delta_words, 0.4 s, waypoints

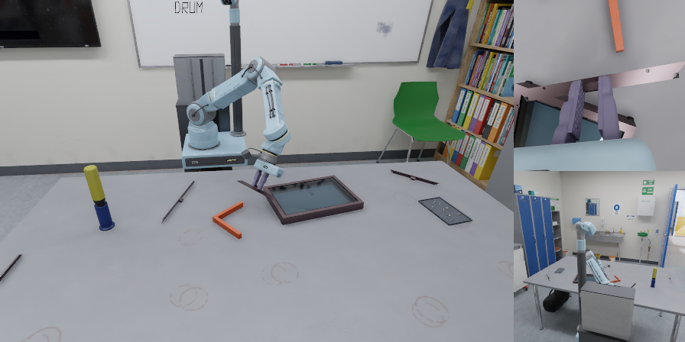R -3 565 940, -39 82 -41, -71 1 70, 16. Base. Camera 1414, 0 48 88, 100 0 0

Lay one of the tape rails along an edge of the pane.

R right 68 down 16 near 2 cw 24 close 16
